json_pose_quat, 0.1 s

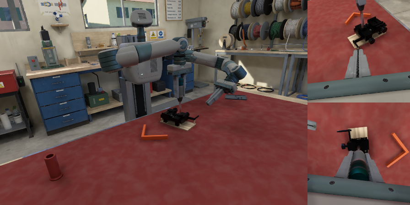R 563 -90 178, -1 0 -100, 0 -100 0, 34. L 623 78 103, -15 -82 -56, -98 18 0, 3. Base. Camera 1245 -705 481, -79 51 -35, 57 82 -7
{"right": {"position": [0.563, -0.090, 0.178], "rotation": [0.001, 1.000, 0.001, -0.005], "gripper": 0.034}, "left": {"position": [0.623, 0.078, 0.103], "rotation": [0.362, 0.566, -0.677, 0.302], "gripper": 0.003}, "base": [0.000, 0.000, 0.000]}

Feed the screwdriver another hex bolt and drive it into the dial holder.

{"right": {"position": [0.570, -0.079, 0.200], "rotation": [-0.028, 1.000, 0.001, 0.000], "gripper": 0.000}, "left": {"gripper": 0.000}}
